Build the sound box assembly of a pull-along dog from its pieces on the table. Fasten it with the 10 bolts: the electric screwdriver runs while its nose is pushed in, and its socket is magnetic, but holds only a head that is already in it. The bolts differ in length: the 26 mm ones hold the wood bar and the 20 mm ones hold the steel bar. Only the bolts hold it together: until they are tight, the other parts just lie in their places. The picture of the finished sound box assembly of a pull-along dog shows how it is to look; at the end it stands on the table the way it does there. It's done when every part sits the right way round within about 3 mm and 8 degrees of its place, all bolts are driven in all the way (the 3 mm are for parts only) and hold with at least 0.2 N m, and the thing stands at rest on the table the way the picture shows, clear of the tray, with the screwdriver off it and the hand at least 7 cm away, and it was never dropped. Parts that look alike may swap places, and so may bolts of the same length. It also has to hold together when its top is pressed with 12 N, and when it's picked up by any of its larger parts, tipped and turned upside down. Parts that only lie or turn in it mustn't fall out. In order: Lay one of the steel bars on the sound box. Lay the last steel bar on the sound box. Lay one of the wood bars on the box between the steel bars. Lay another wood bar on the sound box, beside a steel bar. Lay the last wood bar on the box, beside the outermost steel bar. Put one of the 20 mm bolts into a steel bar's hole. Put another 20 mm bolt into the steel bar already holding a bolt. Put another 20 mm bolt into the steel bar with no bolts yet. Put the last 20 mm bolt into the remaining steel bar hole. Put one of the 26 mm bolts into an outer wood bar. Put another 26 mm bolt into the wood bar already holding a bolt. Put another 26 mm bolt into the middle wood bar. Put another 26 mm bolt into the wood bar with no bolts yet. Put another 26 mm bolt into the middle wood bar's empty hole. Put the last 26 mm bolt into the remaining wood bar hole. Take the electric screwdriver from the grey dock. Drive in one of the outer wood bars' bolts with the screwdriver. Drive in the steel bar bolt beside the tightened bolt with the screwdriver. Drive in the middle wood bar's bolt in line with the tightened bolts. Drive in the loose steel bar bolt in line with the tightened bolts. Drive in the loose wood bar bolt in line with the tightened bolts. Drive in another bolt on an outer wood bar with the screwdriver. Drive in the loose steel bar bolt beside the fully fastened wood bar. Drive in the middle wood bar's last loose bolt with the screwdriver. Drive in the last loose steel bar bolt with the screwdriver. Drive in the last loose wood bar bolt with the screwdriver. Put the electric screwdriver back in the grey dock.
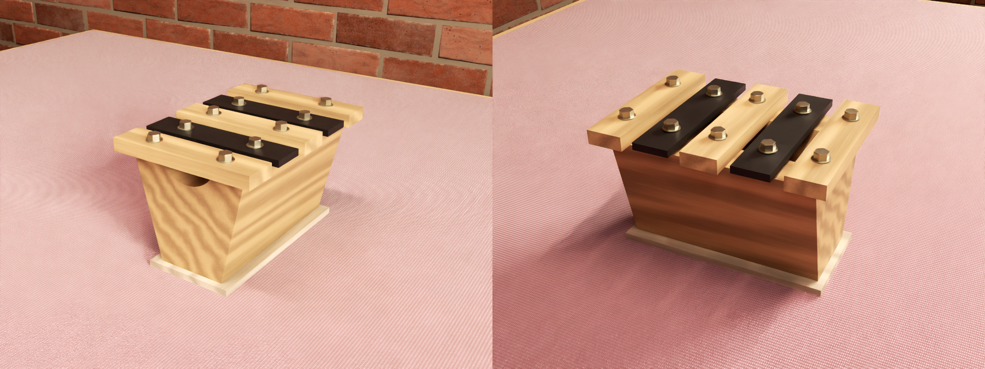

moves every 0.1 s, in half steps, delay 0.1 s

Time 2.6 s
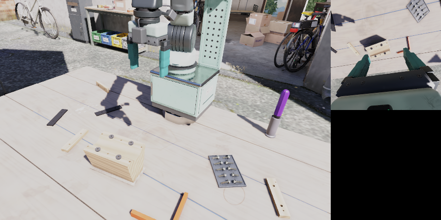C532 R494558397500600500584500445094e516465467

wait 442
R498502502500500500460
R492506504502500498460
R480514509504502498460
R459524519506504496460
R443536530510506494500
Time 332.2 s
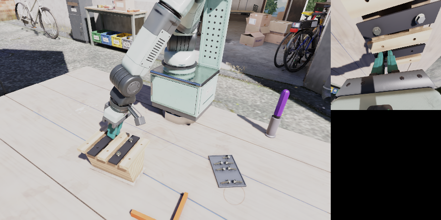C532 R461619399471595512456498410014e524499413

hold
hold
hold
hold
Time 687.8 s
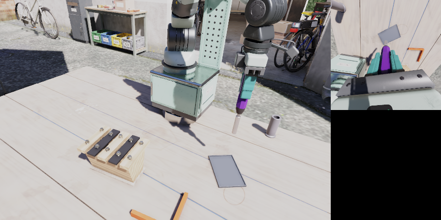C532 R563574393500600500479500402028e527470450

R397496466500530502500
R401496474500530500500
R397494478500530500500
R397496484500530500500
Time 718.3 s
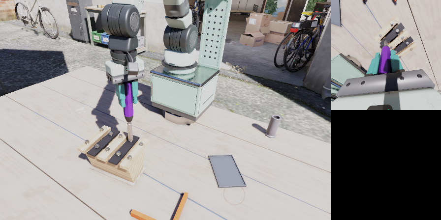C532 R478582391500600500417500445028e502473450

R500506500
R500506500
hold
R500508500
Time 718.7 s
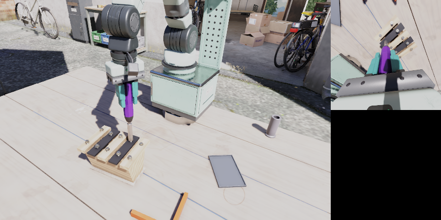C532 R478582391500600500417500445028e502473450

hold
hold
hold
R500508502
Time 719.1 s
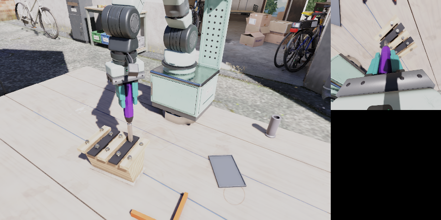C532 R478583391500600500417500445028e502473450

hold
hold
R500506500
hold
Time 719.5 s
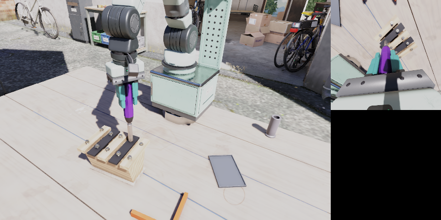C532 R478583391500600500417500445028e502473450

R500508500
hold
hold
R500506500
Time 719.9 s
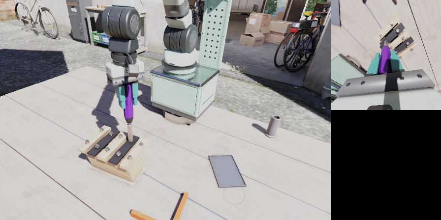C532 R478583391500600500417500445028e502473449

R500508500
hold
hold
R500506500
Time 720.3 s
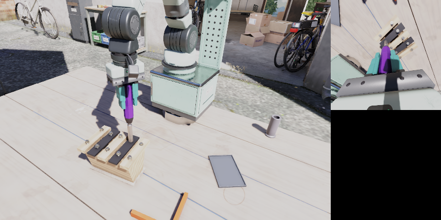C532 R478584391500600500417500445028e502473449

hold
R500508500
hold
hold
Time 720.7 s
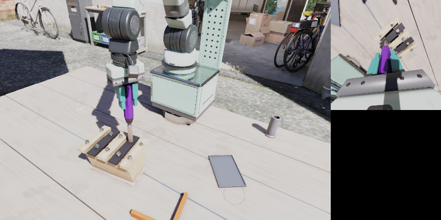C532 R478584391500600500417500445028e502473449

hold
R500506500
hold
hold
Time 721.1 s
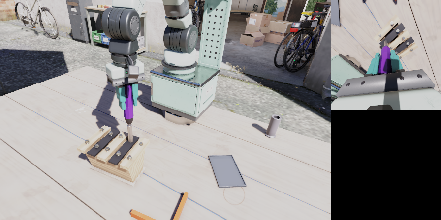C532 R478584391500600500417500445028e502473449

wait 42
R500504500
R500500500
R500494500
R500488502
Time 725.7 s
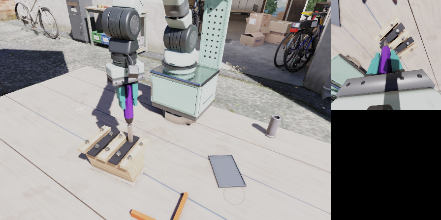C532 R478584391500600500417500445028e502473449

R500482500
R500472500
R494474502
R484480507
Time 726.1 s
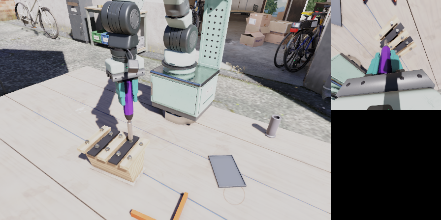C532 R478580391500600500417500445028e503472451

R469488515
R457496520
R455500518
R472504511
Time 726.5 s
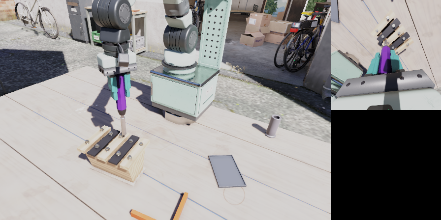C532 R471578394500600500417500445028e502471453

R486502505500500500500
hold
hold
R500498500
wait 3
